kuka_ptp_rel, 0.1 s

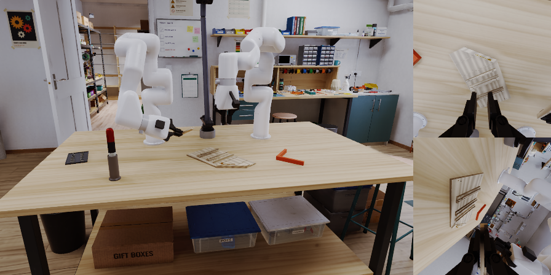R joints 1 7 -17 143 58 86 89, 371 -212 904, -17 92 -36, -51 23 83, 6. L joints 13 8 29 110 -4 63 53, 445 5 979, 0 0 -100, 17 -99 0, 18. Camera 1562 -283 1245, -94 17 -30, 17 98 0

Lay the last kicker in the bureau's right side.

R: PTP_REL {A1 1.38, A2 1.03, A3 1.76, A4 0.07, A5 4.02, A6 0.62, A7 3.23}
R: GRIP(0.0)
